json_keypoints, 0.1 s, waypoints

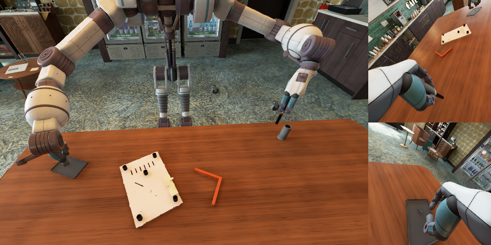R 614 -521 811, 0 1 -100, -84 -54 -1, 6, tips 24 39 133, 26 77 136, 8 54 93. L 538 524 1019, -4 9 -100, -80 59 8, 19, tips 22 -37 153, 33 -78 155, 8 -74 154. Base. Camera 1112 38 1487, -73 3 -68, 5 100 -2
{"right": {"points": [613.7, -523.1, 931.4, 625.3, -514.2, 811.6, 603.2, -528.5, 811.3], "thumb": [24.2, 39.2, 133.5], "index": [26.2, 77.3, 135.5], "middle": [8.3, 54.4, 92.5]}, "left": {"points": [542.7, 513.8, 1138.6, 522.2, 535.7, 1020.8, 553.5, 512.9, 1017.5], "thumb": [22.2, -37.2, 152.6], "index": [33.4, -78.3, 155.0], "middle": [8.3, -74.4, 153.9]}, "base": [0.0, 0.0, 0.000]}

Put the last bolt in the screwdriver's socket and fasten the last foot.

{"right": {"points": [613.6, -523.7, 930.9, 625.5, -514.6, 811.1, 603.0, -529.2, 810.7], "thumb": [23.9, 38.9, 133.5], "index": [25.8, 77.3, 135.5], "middle": [8.8, 54.2, 92.8]}, "left": {"points": [560.9, 465.3, 1144.0, 546.7, 482.1, 1025.4, 566.5, 467.3, 1023.6], "thumb": [27.0, -69.6, 140.3], "index": [30.4, -55.1, 146.0], "middle": [7.6, -60.2, 147.0]}, "base": [-0.3, -0.4, 0.001]}
